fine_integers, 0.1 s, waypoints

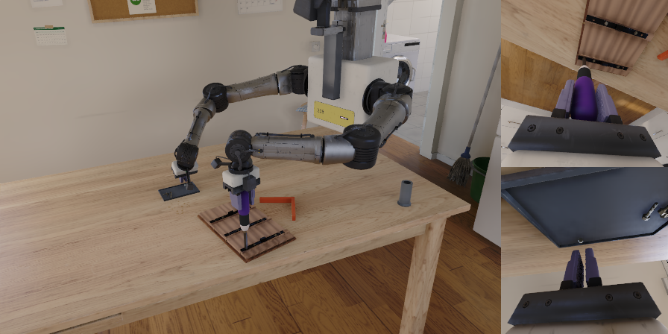R 591 -355 37, -7 -57 -82, 99 -12 0, 8. L 656 185 188, 0 0 -100, -100 -2 0, 34. Base. Camera 1193 999 763, -52 -74 -43, -81 59 -4
59150,-35486,3712,20005,17681,-6249,801,65594,18461,18809,-22420,21990,-20,3399,0,0,0

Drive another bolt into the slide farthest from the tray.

59136,-35532,2948,20005,17676,-6246,901,65585,18445,18248,-22523,22055,-171,145,12,31,5
